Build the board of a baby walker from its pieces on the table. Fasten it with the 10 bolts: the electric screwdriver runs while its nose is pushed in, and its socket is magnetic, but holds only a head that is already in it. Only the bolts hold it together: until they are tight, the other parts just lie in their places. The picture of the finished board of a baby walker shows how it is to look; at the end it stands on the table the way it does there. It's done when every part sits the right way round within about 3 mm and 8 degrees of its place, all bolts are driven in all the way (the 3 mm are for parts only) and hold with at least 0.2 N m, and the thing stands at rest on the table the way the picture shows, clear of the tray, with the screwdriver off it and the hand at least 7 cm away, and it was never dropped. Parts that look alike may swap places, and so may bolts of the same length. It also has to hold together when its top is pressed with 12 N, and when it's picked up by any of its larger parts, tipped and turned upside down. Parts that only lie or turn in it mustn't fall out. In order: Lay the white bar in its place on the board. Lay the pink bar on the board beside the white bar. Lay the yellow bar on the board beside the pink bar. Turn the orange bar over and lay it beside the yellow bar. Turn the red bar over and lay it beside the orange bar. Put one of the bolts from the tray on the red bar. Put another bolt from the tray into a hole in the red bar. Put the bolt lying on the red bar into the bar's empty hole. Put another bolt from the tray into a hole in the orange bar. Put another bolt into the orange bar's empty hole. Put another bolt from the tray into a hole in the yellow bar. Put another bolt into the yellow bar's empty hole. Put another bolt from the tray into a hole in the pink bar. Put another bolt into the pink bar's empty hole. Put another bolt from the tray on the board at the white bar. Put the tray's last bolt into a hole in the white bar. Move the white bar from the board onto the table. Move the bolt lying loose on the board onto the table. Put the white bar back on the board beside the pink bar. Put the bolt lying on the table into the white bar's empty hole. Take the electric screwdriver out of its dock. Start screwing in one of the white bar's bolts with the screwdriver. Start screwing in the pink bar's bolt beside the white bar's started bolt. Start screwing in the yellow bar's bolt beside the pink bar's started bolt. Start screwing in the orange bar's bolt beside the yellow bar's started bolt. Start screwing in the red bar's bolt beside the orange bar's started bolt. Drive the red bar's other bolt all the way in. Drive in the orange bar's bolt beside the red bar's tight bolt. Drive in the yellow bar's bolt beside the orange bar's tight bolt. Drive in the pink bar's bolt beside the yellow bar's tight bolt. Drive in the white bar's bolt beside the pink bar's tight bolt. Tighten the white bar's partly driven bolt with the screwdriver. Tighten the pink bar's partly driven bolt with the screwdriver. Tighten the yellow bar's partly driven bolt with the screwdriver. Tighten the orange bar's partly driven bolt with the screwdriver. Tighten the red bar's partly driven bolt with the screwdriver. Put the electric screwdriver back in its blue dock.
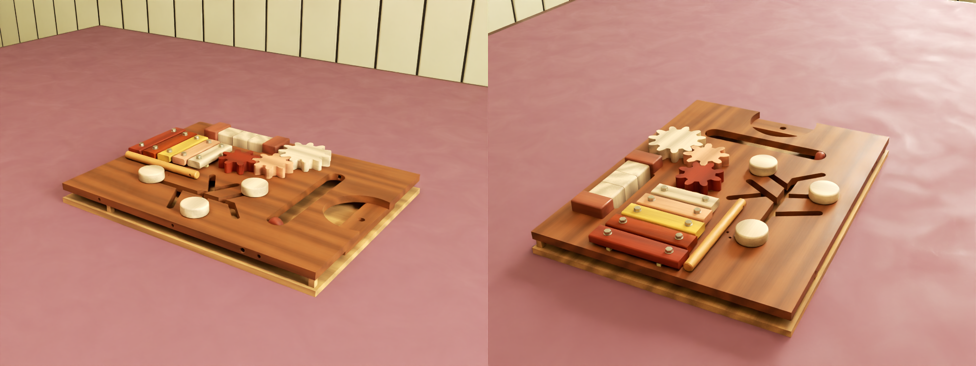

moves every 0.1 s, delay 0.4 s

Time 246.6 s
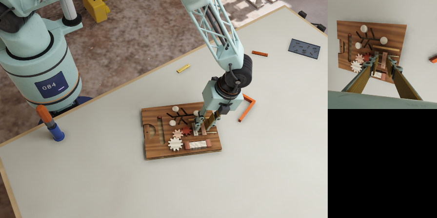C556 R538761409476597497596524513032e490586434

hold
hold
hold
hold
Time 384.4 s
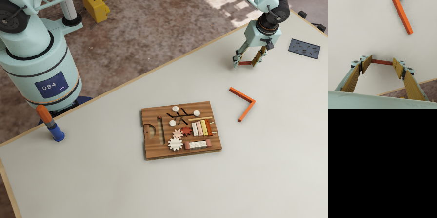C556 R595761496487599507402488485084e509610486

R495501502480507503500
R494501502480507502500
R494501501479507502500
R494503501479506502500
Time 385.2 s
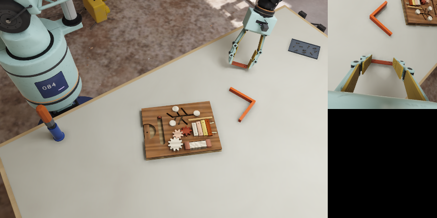C556 R590761498473589464404478517084e512626509

R493503501479505500500
R494503501480504499500
R493504501481503499500
R492505499484502499500
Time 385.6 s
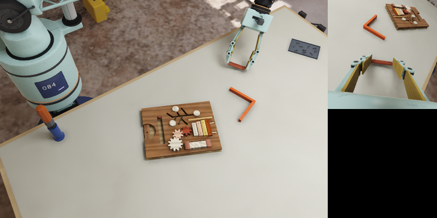C556 R588762498469577445406484531084e513640519

R493507499488501499500
R495509499
R498510500
hold
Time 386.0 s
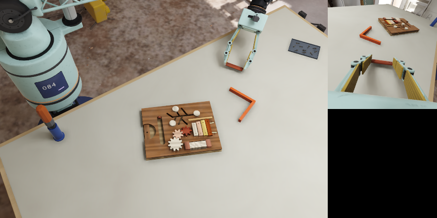C556 R585763499466562429409495540084e513657527

hold
R500500500500500500500
hold
hold
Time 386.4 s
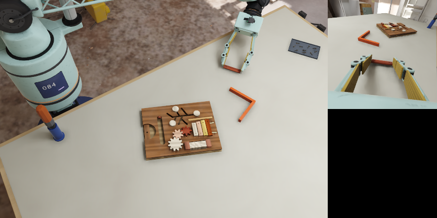C556 R583766498465554423409500541084e512665530

hold
hold
hold
hold
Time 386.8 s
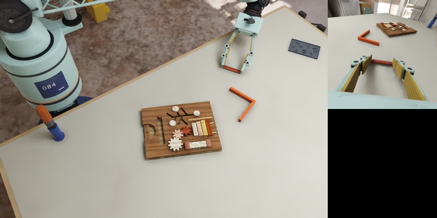C556 R583767498465554423409500541084e512666530

R500501500
R500502500500500500515
hold
hold
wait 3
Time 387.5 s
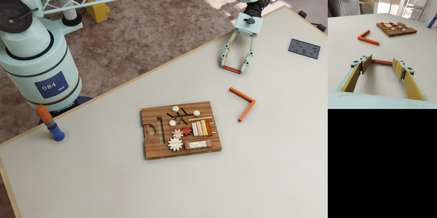C556 R583767498465554423409500541088e512667530

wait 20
R500496500
R500488499501500501500
R500482499504498502460
R500481499509495504460
R500484499512493506460
R502487499515491507460
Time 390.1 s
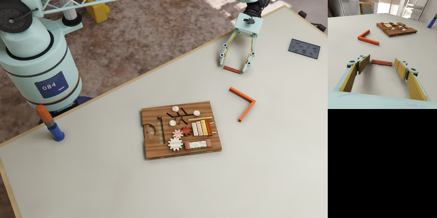C556 R583767498465554423409500541099e512666530

R502489499516490507460
R502488498516490507470
R503490499516490506500
R504490498516489506500
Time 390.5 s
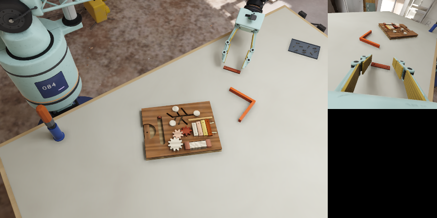C556 R583760498467559426407491535077e512652528

R504491498516489506500
R505492497516488505500
R507494496515488505500
R507494496515488504500
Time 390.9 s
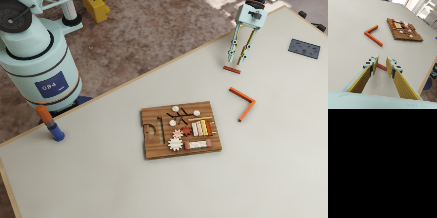C556 R584756497471570435404476516032e511635524

R508498495515487504500
R507498495514487503500
R507500496514486502500
R507502496514486502500
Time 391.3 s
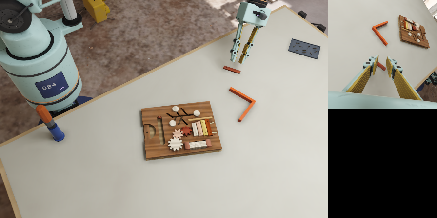C556 R585753496475579444405468496032e509622517

R507504496514486501500
R506506497513485501500
R504506497513485501500
R502506498513485500500
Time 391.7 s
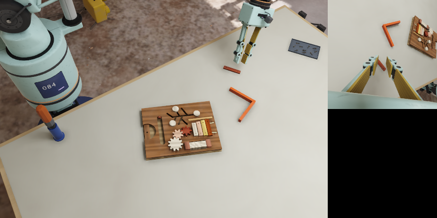C556 R589752494481588457411466469032e507613510

R502508497513485499500
R502507497513484499500
R501507498513484498500
R500508497512485498500
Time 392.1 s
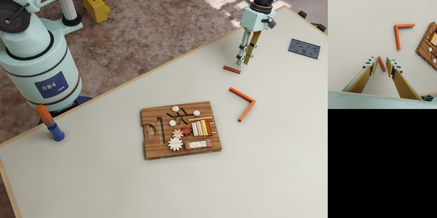C556 R591754493487594470421471445032e506607503

R500507498511485497500
R501508498511486497500
R500510498509487497500
R500512499508490498500
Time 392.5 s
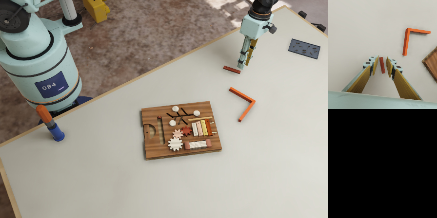C556 R592757492493598483436483425032e505601495

R499513500505493499500
R500513499503497499500
R500511500
hold
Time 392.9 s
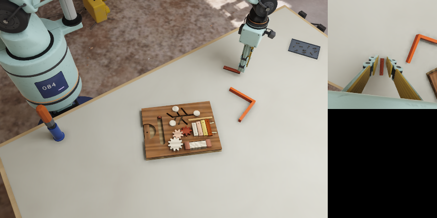C556 R593760491499600495453496412032e504598489

hold
hold
hold
hold
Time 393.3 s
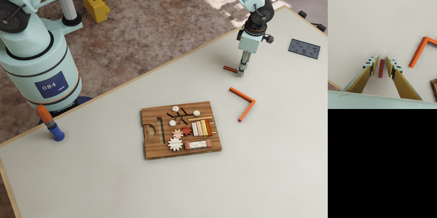C556 R593765491501600500458500409032e505601486

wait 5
R500500500500500500494
R500502499
R500504499
R499506499
R499506500
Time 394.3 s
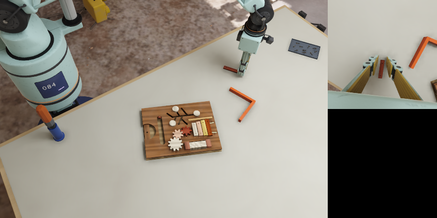C556 R593766491501600500458500409032e505601486

R499505500
R500504500
R500503500
R500502500500500500473
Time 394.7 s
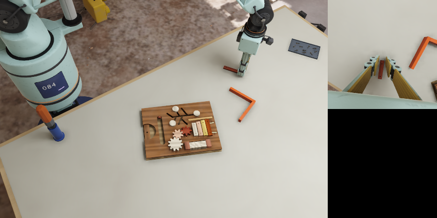C556 R593767491501600500458500409026e506601486

hold
hold
hold
hold
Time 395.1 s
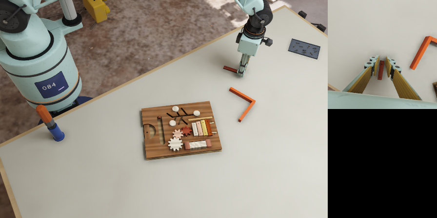C556 R592769491501600500458500409026e506602486

hold
hold
hold
hold
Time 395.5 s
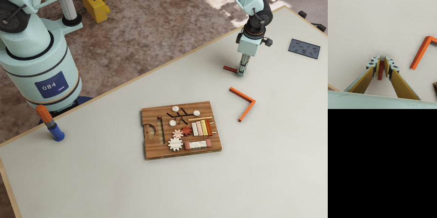C556 R592769491501600500458500409017e506603486

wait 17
R500499500
R500494500
R500486500e500486500
R500478500e501478500
R501472500e502471500
R500470500e502469500
R500467500e503465500
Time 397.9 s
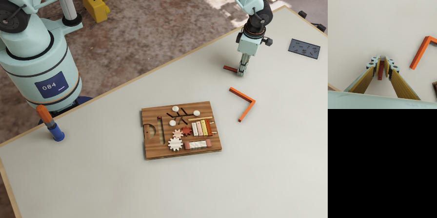C556 R592767491501600500458501409016e506602486

R500464500e503462500
R500465500e505461500
R500467500e507462500
R500470500e509464501
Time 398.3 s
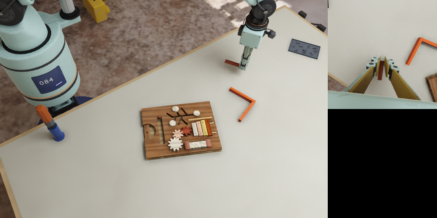C556 R592756491501600500458501409016e505592486

R500474500e510467501
R501481500e510472501
R501487500e511479501
Re509486500
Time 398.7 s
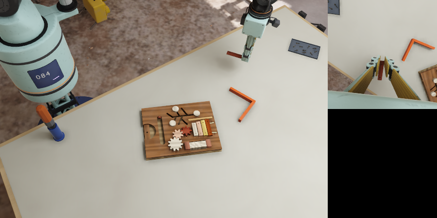C556 R592741491501600500458501409016e504579486

Re507491500
hold
hold
hold
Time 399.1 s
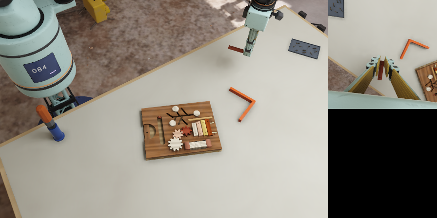C556 R592734491501600500458500409016e504570486

hold
hold
hold
hold
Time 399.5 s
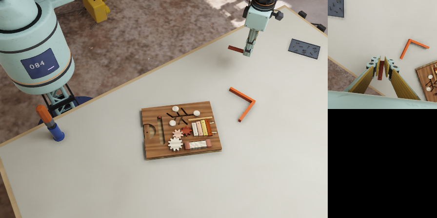C556 R592734491501600500458500409016e506568486

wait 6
R499500499
R496501491500501500500
R493502481500502500500
R488503468501504500500
R483503458501508500500
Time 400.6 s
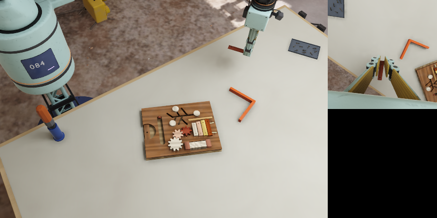C556 R592734491501600500458500409016e506568486

R479503452500512500500
R477503450500515501500
R477504450499517501500
R479504450499517501500
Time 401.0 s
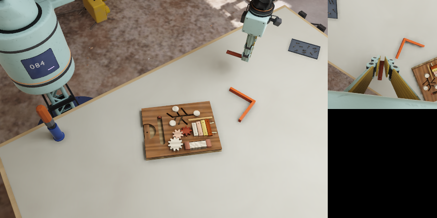C556 R590735484501600500455500411016e506566481

R479503450499517501500
R480503449499517501500
R480505449499517501500
R480505450499516501500
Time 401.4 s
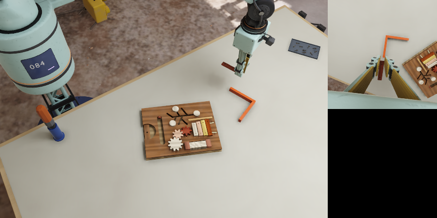C556 R580737461502600501436502424016e503562468

R480506450499516501500
R480506449499517501500
R480508449499517501500
R480510450499517501500
